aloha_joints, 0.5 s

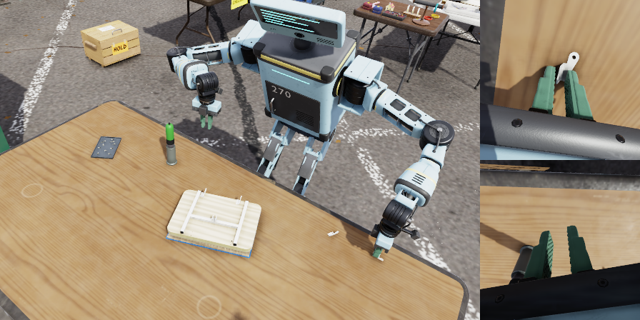R joints 87 59 -65 132 80 -100 54, 370 -252 163, 0 0 -100, -26 97 0, 19. L joints 101 79 -105 85 90 -62 103, 416 571 20, -1 0 -100, 99 12 -1, 14. Torso joints 429. Base. Camera 1386 560 1094, -65 -40 -65, -57 82 7
[1.756, 1.376, -1.827, 1.484, 1.566, -1.079, 1.800, 0.13, 1.514, 1.038, -1.136, 2.310, 1.403, -1.737, 0.945, 0.18, 0.429, 0.000, 0.000, 0.000]

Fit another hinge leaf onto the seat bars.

[1.751, 1.374, -1.828, 1.484, 1.565, -1.073, 1.802, 0.00, 1.514, 1.038, -1.136, 2.310, 1.403, -1.737, 0.945, 0.17, 0.429, 0.000, 0.000, 0.000]
